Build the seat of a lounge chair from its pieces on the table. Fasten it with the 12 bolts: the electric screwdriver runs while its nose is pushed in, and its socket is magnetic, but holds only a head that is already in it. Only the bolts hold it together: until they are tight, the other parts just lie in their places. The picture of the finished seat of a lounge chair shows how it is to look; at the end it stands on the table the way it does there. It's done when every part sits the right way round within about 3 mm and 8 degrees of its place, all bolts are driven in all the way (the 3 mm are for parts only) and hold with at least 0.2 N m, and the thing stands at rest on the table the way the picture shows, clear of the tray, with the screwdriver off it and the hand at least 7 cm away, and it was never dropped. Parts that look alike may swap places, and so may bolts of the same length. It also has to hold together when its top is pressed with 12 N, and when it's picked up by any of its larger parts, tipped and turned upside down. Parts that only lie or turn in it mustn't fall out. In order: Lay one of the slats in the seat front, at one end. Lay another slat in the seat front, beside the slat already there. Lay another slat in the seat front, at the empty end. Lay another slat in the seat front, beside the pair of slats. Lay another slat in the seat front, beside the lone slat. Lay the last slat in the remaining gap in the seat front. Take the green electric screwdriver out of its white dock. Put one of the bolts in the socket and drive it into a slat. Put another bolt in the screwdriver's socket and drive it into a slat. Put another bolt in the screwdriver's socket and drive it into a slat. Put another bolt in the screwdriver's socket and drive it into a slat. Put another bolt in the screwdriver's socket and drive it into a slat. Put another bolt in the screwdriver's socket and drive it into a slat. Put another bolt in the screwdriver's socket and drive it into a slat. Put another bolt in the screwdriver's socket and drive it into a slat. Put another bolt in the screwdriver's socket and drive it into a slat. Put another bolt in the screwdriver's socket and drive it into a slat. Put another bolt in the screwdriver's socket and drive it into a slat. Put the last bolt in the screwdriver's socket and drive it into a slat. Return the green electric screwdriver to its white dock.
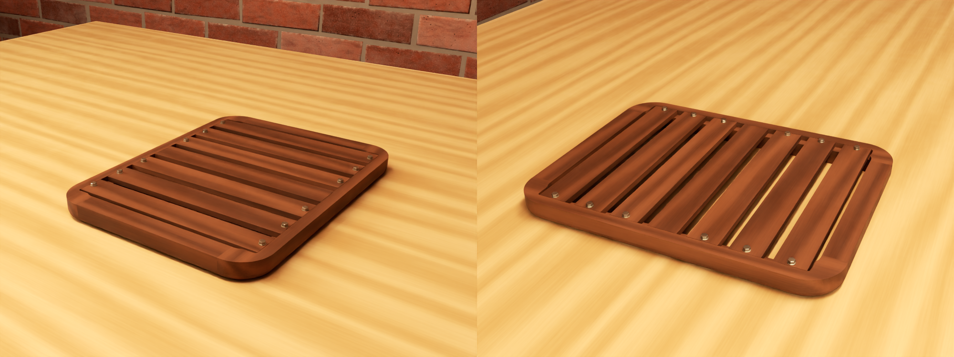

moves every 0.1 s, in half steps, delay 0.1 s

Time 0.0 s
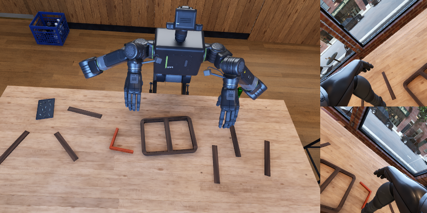C553 R485699414499600499499499400096t515488623i521606624m504606625r487607622l472604602e422694458 L575695390501600500502500600096t515512623i521394624m504394625r487393622l472396602e629699437

R501498502 L501498502
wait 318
R501490504 L501490504
R502478506e502482506 L502476506
R502460506497500499500e500464512 L500460507498500501500
R502446506e500448519 L500446507
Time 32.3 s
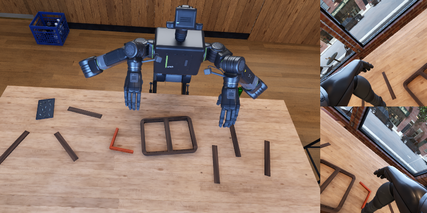C553 R485694414499600498499498400096t515488623i521606624m504606625r487607622l472604602e423691459 L575690391501600499502501600096t515512623i521394624m504394625r487393622l472396602e629695438

R499442506e502442518 L502444506e483456511
R501432502e504430521 L501430502e478446514
R501430502e504426521 L500430500e479442516
R500428500e505424518 L500430500e483436518
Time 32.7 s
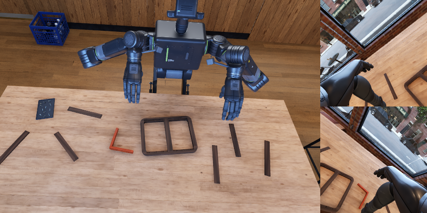C553 R485682415499600498499498400096t515488623i521606624m504606625r487607622l472604602e423677463 L575678391500600499502501600096t515512623i521394624m504394625r487393622l472396602e626684440

R500430500e504428517 L500434500e483440518
R502436499e504432514 L502438499e482444516
R502446499e503442512 L502446499e483454514
R500460500501500502500e503454508 L502458499e482468509
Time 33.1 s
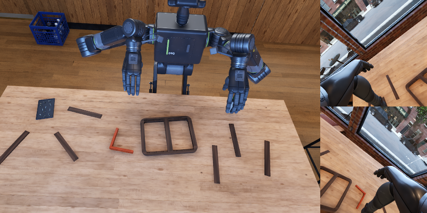C553 R485670415499600498499498400096t515488623i521606624m504606625r487607622l472604602e424667465 L575667391501600499502501600096t515512623i521394624m504394625r487393622l472396602e624675442

R500474500 L500474500
L502488499
hold
L501494502500500500500
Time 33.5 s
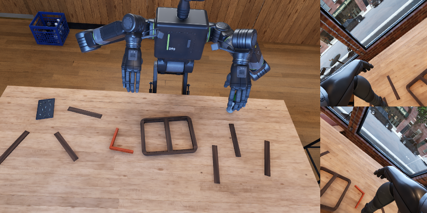C553 R485667414498600499499499400096t515488623i521606624m504606625r487607622l472604602e424661466 L575663390501600499502501600096t515512623i521394624m504394625r487393622l472396602e622671443

R502494503
hold
hold
hold
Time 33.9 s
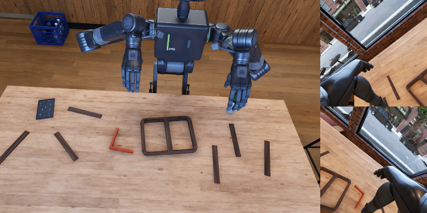C553 R485666414498600499499499400096t515488623i521606624m504606625r487607622l472604602e424661466 L575662390501600499502501600096t515512623i521394624m504394625r487393622l472396602e622670442

Lm500501500
Li498500500m500515500r500508501l500501501
Li496500500m500547485r500538496l502520507
Li495500500m501554465r502562471l505552498
Lm502539454r502552451l507561471
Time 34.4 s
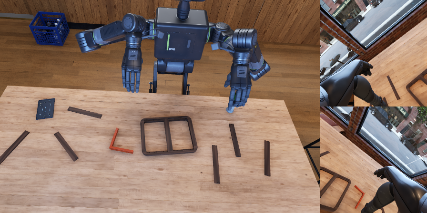C553 R485666414498600499499499400096t515488623i521606624m504606625r487607622l472604602e424661466 L575662390501600499502501600085t515512623i518395624m504430617r487422620l473410608e622670442

Li498500500m502516466r503524453l505539452
Lr501504474l502512465
Ll500499484
Ll501500497
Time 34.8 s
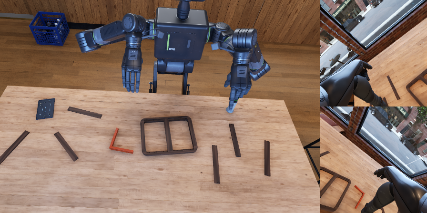C553 R485666414498600499499499400096t515488623i521606624m504606625r487607622l472604602e424661466 L575662390501600499502501600072t515512623i515395624m506457575r490460567l479462563e622670442

Ll501500498
Ri499500500m500496500 Ll500500498
Ri497500500m500476497r500484501l500495502 Ll500500499
Ri496500500m501450480r500456492l502471507 Ll500499499
Ri495500500m502447456r502439465l506443491
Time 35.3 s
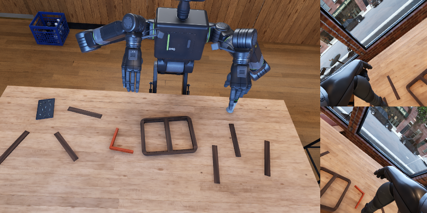C553 R485666414498600499499499400094t515488623i519606624m504588624r487595623l472600604e424661466 L575662390501600499502501600072t515512623i515394624m506457575r490460566l479462560e622670442

Rm502468458r503455448l507443463
Rm501489476l504470455
Rm500498493l500494469
Rm500499495l500500491
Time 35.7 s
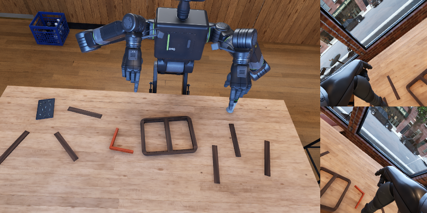C553 R485666414498600499499499400072t515488623i515605624m506544579r490540571l478538567e424660466 L575662390501600499502501600072t515512623i515394624m506457575r490460566l479461560e622670442

Rr500500496l501500496
hold
Rr500500498
Rr500500499
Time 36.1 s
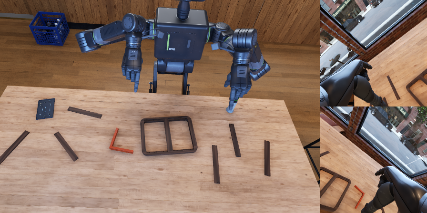C553 R485666414498600499499499400072t515488623i515605624m506544575r490540566l479539560e424660466 L575662390501600499502501600072t515512623i515394624m506457575r490460566l479461560e622670442

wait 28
R504498502501500497500
R508500502501502494500
R513502501502502489500
R520504501503504483500
R525506502505504478500e495508503
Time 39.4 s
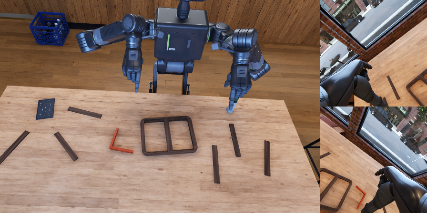C553 R486667414502600500498500400072t515488623i515605624m506544575r490540566l479539560e424661466 L575662390501600499502501600072t515512623i515394624m506457575r490460566l479461560e622670442

R533506502505506471500
R537506502509508466500e493512504
R543504503511512459500 Le504494502
R547504505515514454500
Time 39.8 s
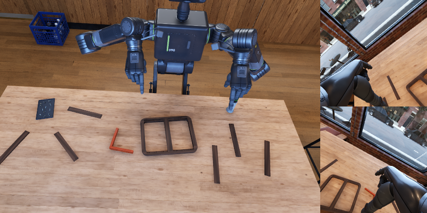C553 R494668414524597504494506400072t515488623i515605624m506544575r490540566l479539560e423664466 L575662390501600499502501600072t515512623i515394624m506457575r490460566l479461560e622671442

R550498508518516447500
R553500508523518444500e492524503
R555492507527520439500
R556484509534522435500e490518507
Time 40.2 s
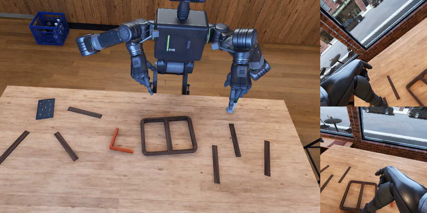C553 R505667415557581511487522403072t515488623i515605624m506544575r490540566l479539560e422668467 L575662390501600499502501600072t515512623i515394624m506457575r490460566l479461560e622670443

R553478508540526430500
R547468505547528429500e491524508
R543458503553528424500
R536456500561530422500e489524512
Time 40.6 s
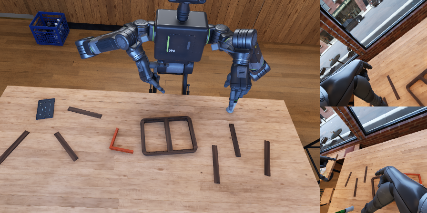C553 R516660415590542515489554417072t515488623i515605624m506544575r490540566l479539560e420672468 L575662390501600499502501600072t515512623i515394624m506457575r490460566l479461560e622669443

R526458492570530421500
R513448484576530419500e489526512
R501446476586530415500
R486448468590528415500
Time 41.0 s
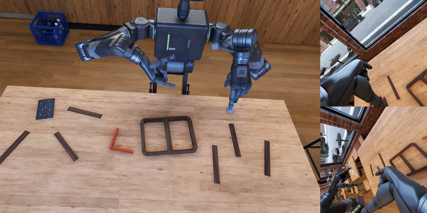C553 R519649411599483500515586452072t515488623i515605624m506544575r490540566l479539560e418678470 L575662390501600499502501600072t515512623i515394624m506457575r490460566l479461560e623670443

R475454462594526414500
R461460451599522411500 L502498503
R451470446601520410500
R441484439604516408500
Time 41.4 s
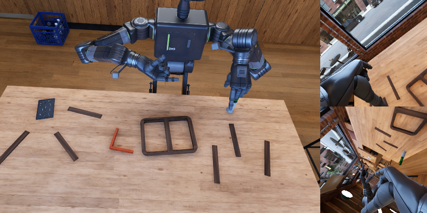C553 R512640401571443459563577502072t515488623i515605624m506544575r490540566l479539560e416683473 L575662390501600499502501600072t515512623i515394624m506457575r490460566l479461560e623670443

R431498435605514405500
R423512433605512400500
R417528435603510399500
R413542437600510397500
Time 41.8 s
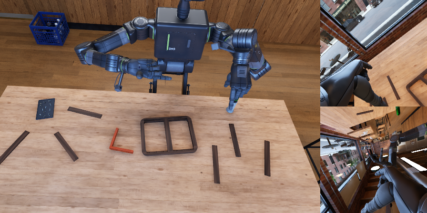C553 R496643386529457414596509528072t515488623i515605624m506544575r490540566l479539560e414687477 L575662390501600499502501600072t515512623i515394624m506457575r490460566l479461560e623670443

R413554440596510394500
R414566449590512393500e493526519
R413576454585514392500
R414584463579518391500e492520520
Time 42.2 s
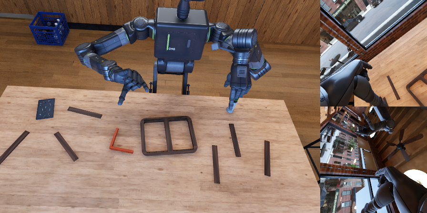C553 R478658375508507401573431501072t515488623i515605624m506544575r490540566l479539560e412693482 L575662390501600499502501600072t515512623i515394624m506457575r490460566l479461560e623670443

R415592469575522391500e492516520
R411602477570528392500e491512523
R403608483565538395500
R384622490561550400500e491512523
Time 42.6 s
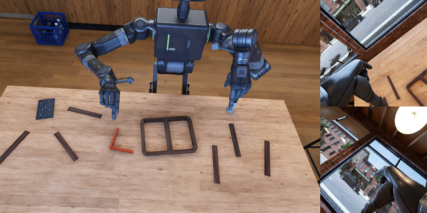C553 R462678370515548413505412453072t515488623i515605624m506544575r490540566l479539560e411696486 L575662390501600499502501600072t515512623i515394624m506457575r490460566l479461560e623670443

R356632499558564409500
R328636512553574424500
R310634531550580441500e490502525
R303628553546584458500
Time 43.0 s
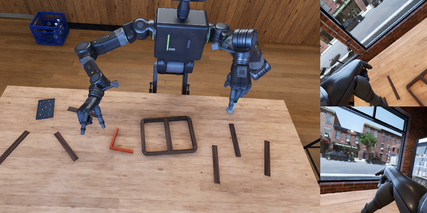C553 R433704371516568429437452440072t515488623i515605624m506544575r490540566l479539560e408698492 L575662390501600499502501600072t515512623i515394624m506457575r490460566l479461560e622670443

R309616573544582469500
R325602591541578475500
R346586601537572480500
R367574607534568483500
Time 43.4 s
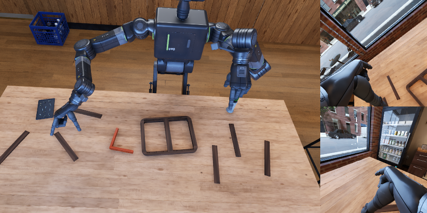C553 R396727385499585447405484475072t515488623i515605624m506544575r490540566l479539560e407697496 L575662390501600499502501600072t515512623i515394624m506457575r490460566l479461560e623670443

R390562606531560485500
R409550602527554487500
R428538595524548489500
R443530585522542490500
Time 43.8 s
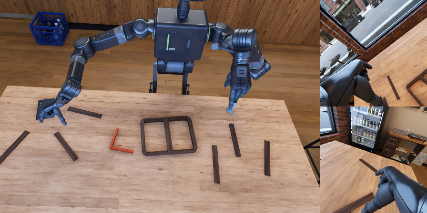C553 R375740406492594467401496513072t515488623i515605624m506544575r490540566l479539560e405696500 L575662390501600499502501600072t515512623i515394624m506457575r490460566l479461560e623670443

R457522573519534492500
R469514559514526496500
R477508546511520498500
R486504530508514497500
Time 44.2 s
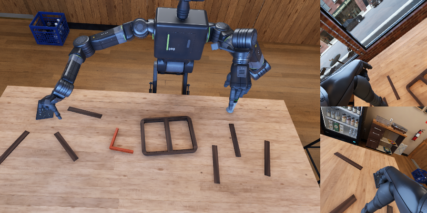C553 R366745419491597479406498534072t515488623i515605624m506544575r490540566l479539560e405696501 L575662390501600499502501600072t515512623i515394624m506457575r490460566l479461560e623670443

R495500518
hold
hold
hold
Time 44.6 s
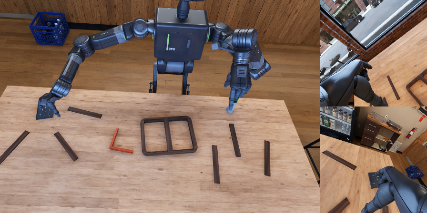C553 R364745422491598482408499538072t515488623i515605624m506544575r490540566l479539560e405696501 L575662390501600499502501600072t515512623i515394624m506457575r490460566l479461560e623670443

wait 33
R501498502i500498501
R501512502t500506502i500488502
R501534502t500511501i500483499
R504552502500502500500t500511501i500487497
R502560503t500510499i500490489
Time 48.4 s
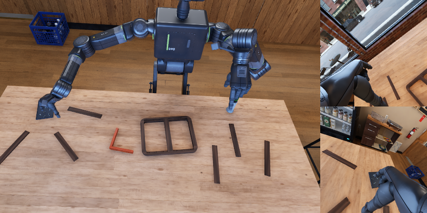C553 R364750422491598482408499538055t515496625i515590624m506544575r490540566l479539560e406698501 L575662390501600499502501600072t515512623i515394624m506457575r490460566l479461560e623670443

R502544503t500509495i501489484
R502520503t500511488i501490487
Rt501511484i501497494
Rt500510487i500497499
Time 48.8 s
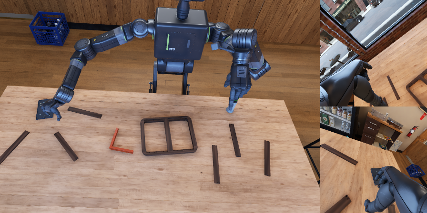C553 R364758422491598482408499539034t516511616i516576608m506544575r490540566l479539560e406700500 L575662390501600499502501600072t515512623i515394624m506457575r490460566l479461560e623670443

Rt499503499i500496499
Rt500508502i502488497m500500497r500501498l500501498
Rt501516498i503482493r500500497l501500497
Rt502521492i503482492m500500497r500500497l501500497
